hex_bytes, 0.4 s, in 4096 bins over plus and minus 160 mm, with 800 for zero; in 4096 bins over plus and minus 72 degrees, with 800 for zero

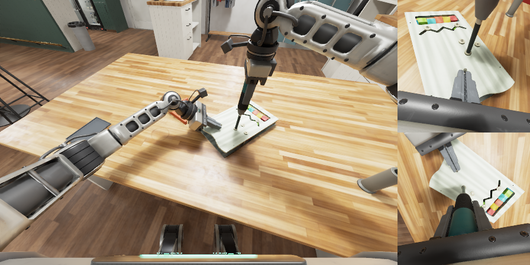R 151 257 368, 0 100 1, 17 -1 99, 34. L 77 400 372, 83 56 0, 0 1 -100, 2. Base. Head 0 50. Camera 453, 0 76 64, 100 0 0

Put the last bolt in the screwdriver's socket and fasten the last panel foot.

7F280079A800800800FF1800800800800800800FFF800800800800800
